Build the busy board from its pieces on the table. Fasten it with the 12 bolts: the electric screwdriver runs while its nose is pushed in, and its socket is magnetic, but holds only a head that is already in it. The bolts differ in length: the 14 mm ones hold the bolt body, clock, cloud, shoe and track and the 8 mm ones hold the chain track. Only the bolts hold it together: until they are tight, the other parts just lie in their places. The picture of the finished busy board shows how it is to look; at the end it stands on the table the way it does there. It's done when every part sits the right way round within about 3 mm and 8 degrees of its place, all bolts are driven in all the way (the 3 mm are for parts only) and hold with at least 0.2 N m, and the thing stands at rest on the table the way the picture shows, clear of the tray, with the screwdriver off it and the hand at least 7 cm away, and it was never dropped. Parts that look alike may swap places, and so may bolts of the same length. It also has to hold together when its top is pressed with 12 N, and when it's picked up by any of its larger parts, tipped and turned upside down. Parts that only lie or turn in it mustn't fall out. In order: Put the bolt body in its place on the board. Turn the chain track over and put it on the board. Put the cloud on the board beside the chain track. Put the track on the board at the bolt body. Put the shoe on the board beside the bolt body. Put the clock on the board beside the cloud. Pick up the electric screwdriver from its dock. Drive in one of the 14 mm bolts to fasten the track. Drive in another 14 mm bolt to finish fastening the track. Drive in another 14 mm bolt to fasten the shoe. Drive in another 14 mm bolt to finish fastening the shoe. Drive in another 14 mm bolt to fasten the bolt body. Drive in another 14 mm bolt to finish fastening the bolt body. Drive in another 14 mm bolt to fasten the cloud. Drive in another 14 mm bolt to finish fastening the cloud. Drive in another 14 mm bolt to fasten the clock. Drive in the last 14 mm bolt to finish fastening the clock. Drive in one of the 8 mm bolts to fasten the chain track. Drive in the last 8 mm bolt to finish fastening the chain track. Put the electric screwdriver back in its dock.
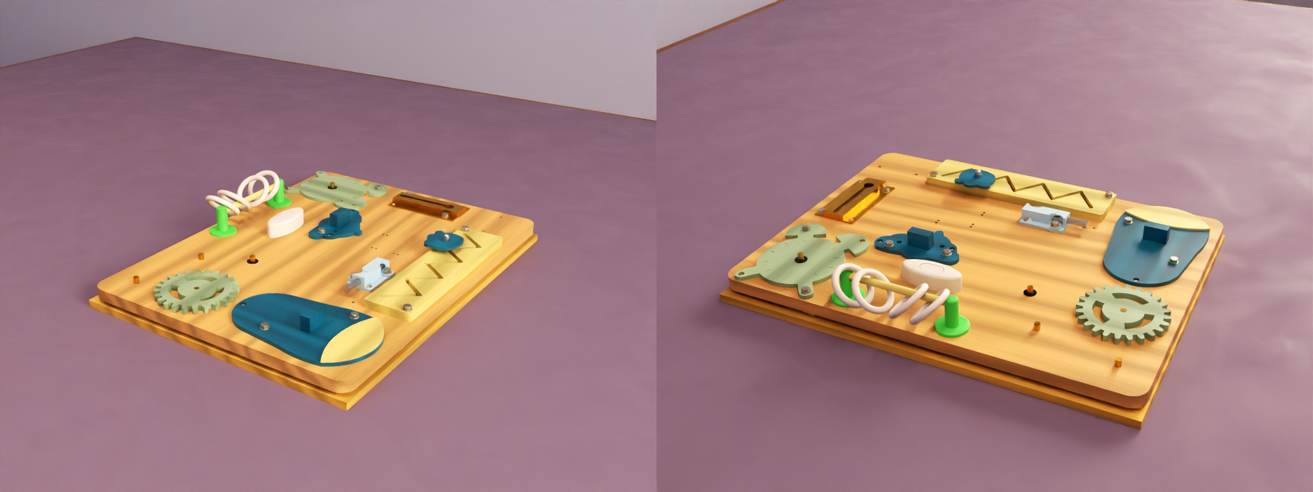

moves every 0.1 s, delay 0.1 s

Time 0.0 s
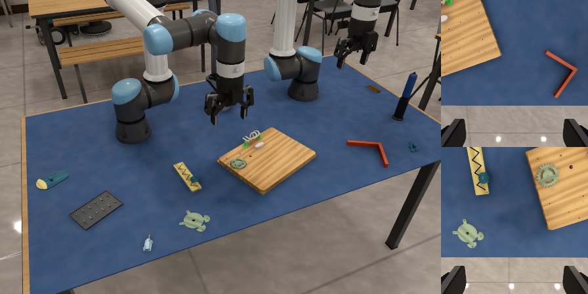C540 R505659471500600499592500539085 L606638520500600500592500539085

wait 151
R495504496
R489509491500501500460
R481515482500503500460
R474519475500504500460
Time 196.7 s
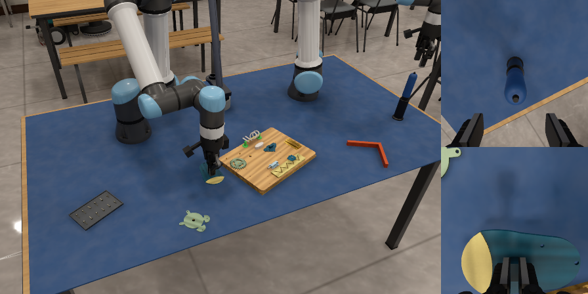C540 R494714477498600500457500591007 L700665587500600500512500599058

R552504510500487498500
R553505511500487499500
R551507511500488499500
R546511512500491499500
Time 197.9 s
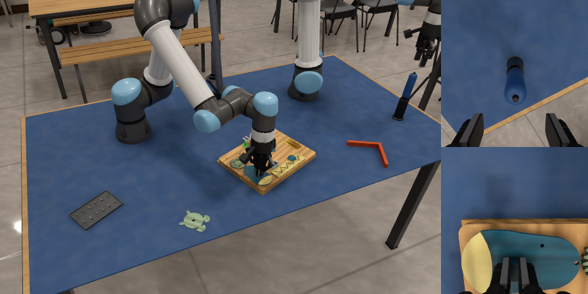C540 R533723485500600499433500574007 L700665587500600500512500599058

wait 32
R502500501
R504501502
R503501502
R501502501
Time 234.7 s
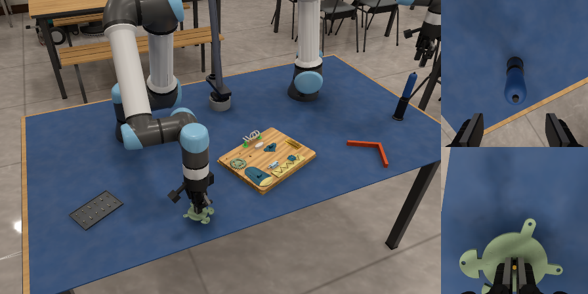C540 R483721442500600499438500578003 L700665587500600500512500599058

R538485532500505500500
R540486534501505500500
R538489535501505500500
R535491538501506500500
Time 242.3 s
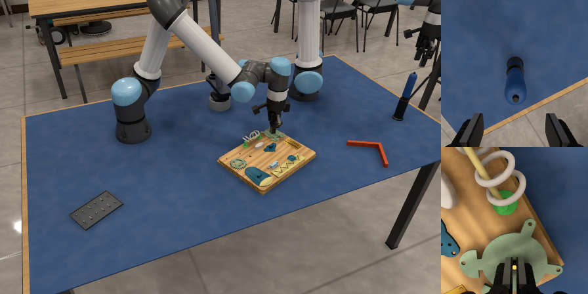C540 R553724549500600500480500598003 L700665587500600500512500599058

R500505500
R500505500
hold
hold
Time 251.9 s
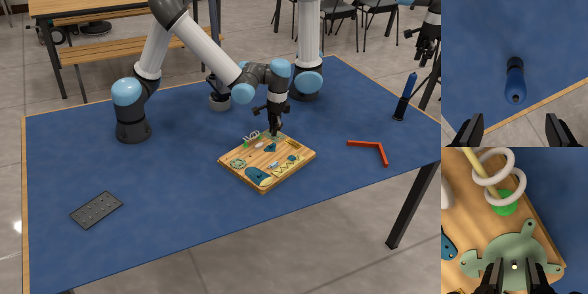C540 R553725549500600500481500598019 L700665587500600500512500599058

hold
hold
R500497500
R500491499
R498482497500500500491
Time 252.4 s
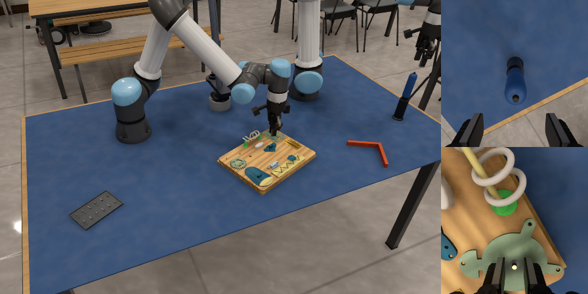C540 R553725549500600500481500598018 L700665587500600500512500599058

R490473492500501500500
R480469486500503500500
R469475479500505500500
R461482473500507501500
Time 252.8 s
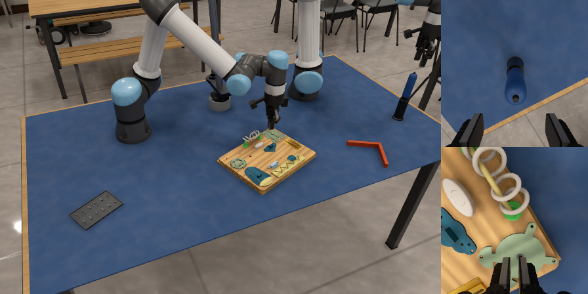C540 R549714545501600500483500598008 L700665587500600500512500599058

R458487470500508501500
R457490469500508501500
R457494470500508501500
R459496471500508501500
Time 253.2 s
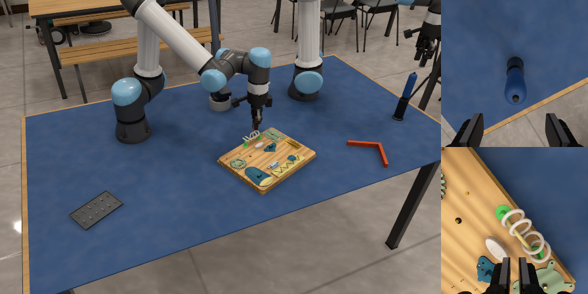C540 R531708533501600500494500600008 L700665587500600500512500599058

R458497470499508501500
R456498468499508501500
R454499467500508501500
R455500467500508501500
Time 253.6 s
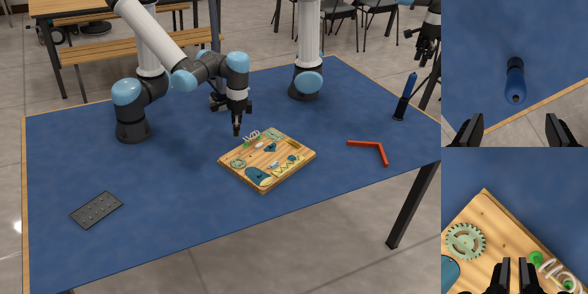C540 R512706520501600500506500600008 L700665587500600500512500599058

R457500466499508501500
R458500466499508502500
R457501465500508502500
R456502465500508501500
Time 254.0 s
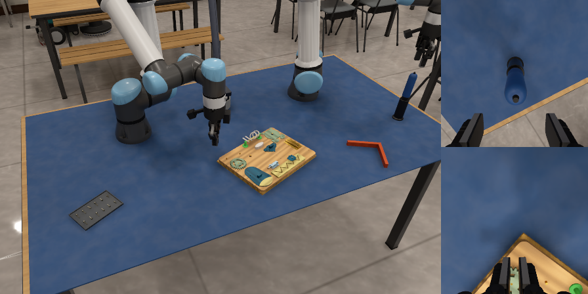C540 R492706506501600500518500598008 L700665587500600500512500599058

R457502465499508501500
R457501465499508501500
R456502464499508501500
R455503465500508501500
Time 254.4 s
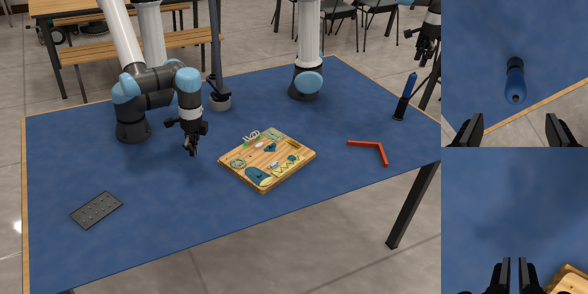C540 R473707491501600500529499596008 L700665587500600500512500599058

R456503468500508501500
R455502471499508502500
R455502471499508502500
R455503470499508501500
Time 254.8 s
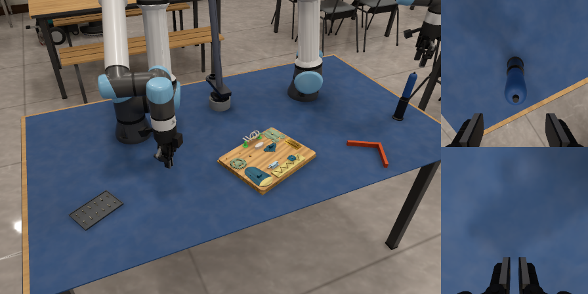C540 R453708478501600500541499591008 L700665587500600500512500599058

R454503471500508501500
R452503473500508501500
R451504474500508501500
R451504474499508501500
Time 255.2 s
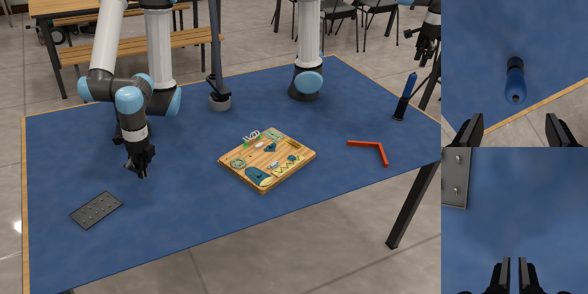C540 R433709466501600501551499586008 L700665587500600500512500599058

R453503473499508501500
R455504472500508501500
R459508473500507501500
R464511476
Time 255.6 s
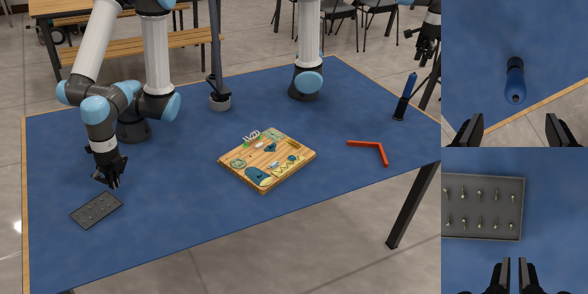C540 R412710455501600500561499579008 L700665587500600500512500599058

R475512482499502501500
R486511489
R495506495
hold
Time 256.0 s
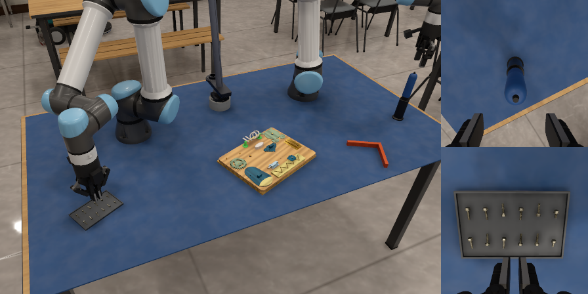C540 R400715447501600500565500576008 L700665587500600500512500599058

R500500499
hold
hold
hold
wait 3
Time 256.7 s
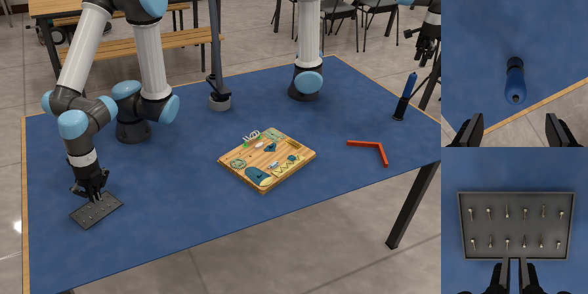C540 R400716447500600500565500576008 L700665587500600500512500599058

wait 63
R499501500 L500502500
R493504499 L500507501
R487508498499500499500 L500516501
R480514498498500497500 L500527501
R477518498497501497500 L500536501
